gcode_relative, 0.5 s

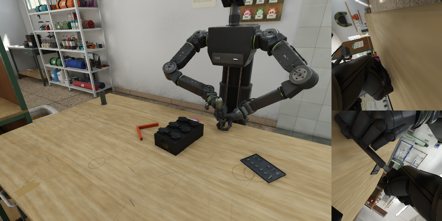R 484 107 109, 92 18 -34, -22 97 -7, 0, tips 31 55 85, 16 28 63, 5 26 63, -7 22 60, -18 22 59. L 409 102 6, 85 1 -53, -2 100 0, 0, tips 15 -31 90, 16 -45 91, 6 -37 53, -8 -36 47, -18 -35 43. Base. Camera 1338 426 577, -72 -55 -42, -59 81 -5

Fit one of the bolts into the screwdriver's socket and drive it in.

T1 G91 G1 X0.7 Y-0.5 Z3.6
T2 G91 G1 X0.0 Y0.0 Z0.0 A0.0 B0.0 C0.0 S3.7
T2 M100 (thumb) 0.0 4.1 0.0
T2 M100 (index) -1.2 -4.9 0.0
T2 M100 (middle) 0.0 0.5 4.5
T2 M100 (ring) 0.1 1.6 2.1
T2 M100 (little) -0.2 0.5 2.6
